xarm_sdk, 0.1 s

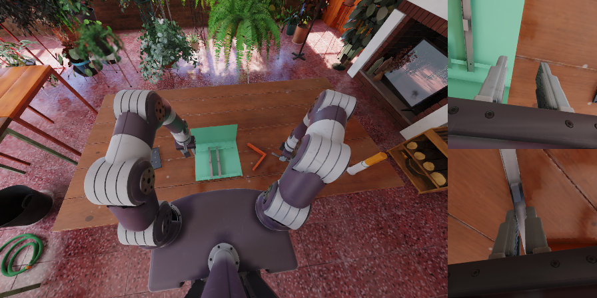R 352 -395 813, 0 -1 -100, -79 61 0, 14. L 420 132 870, 0 -1 -100, -1 100 -1, 40. Base. Camera 8 -9 1590, 49 -6 -87, -12 -99 0
right.set_servo_cartesian([352.4, -394.9, 813.5, -179.7, -0.4, -127.7])
right.set_gripper_position(122)
left.set_servo_cartesian([419.6, 131.5, 869.8, -179.4, 0.1, -179.6])
left.set_gripper_position(366)
base.move(0.0, 0.0, 0.0)

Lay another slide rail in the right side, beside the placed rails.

right.set_servo_cartesian([366.6, -343.2, 818.8, -180.0, 0.0, -136.0])
right.set_gripper_position(85)
left.set_servo_cartesian([412.6, 178.8, 879.7, -179.9, -0.1, -179.5])
base.move(0.0, -0.1, 0.0)
